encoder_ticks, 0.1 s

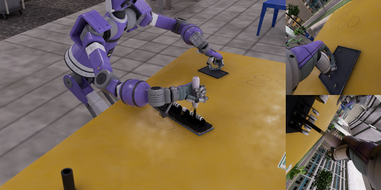R joints 88 37 -26 53 -56 53 13, 768 -275 169, 98 18 -3, -18 98 0, 0, tips 35 65 102, 20 40 65, 5 39 65, -10 37 58. L joints 85 56 -58 111 30 -92 85, 558 304 8, 3 3 -100, -77 -64 -4, 0, tips 18 -41 106, 19 -54 108, 7 -45 63, -10 -43 56. Torso joints 293. Base. Camera 1275 -1522 905, -49 73 -48, 84 54 -3
3049,2464,1756,2648,1416,2650,2199,0,35,65,102,20,40,65,5,39,65,-10,37,58,3015,2686,1384,3308,2388,999,3017,0,18,-41,106,19,-54,108,7,-45,63,-10,-43,56,293,0,0,2048

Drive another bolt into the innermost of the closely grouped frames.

3080,2493,1725,2705,1400,2631,2303,0,34,65,101,21,47,58,5,47,59,-10,44,53,3004,2718,1373,3373,2382,1075,2926,0,19,-44,105,20,-50,105,7,-45,64,-10,-42,56,293,0,0,2048
